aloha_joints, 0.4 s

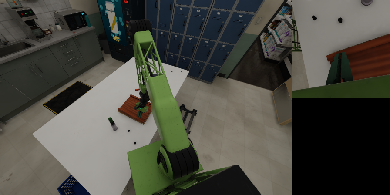R joints 2 60 138 86 20 143, 509 68 71, -30 36 -88, 80 59 -3, 6. Torso joints 807. Base. Head -19 50. Camera 13 169 964, 61 -21 -77, -33 -94 0
[0.038, 1.040, 2.414, 1.499, 0.355, 2.490, 0.06, 0.807, 0.000, 0.000, 0.000, -0.335, 0.872]

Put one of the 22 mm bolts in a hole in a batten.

[0.036, 1.046, 2.413, 1.522, 0.351, 2.464, 0.00, 0.807, 0.000, 0.000, 0.000, -0.333, 0.872]
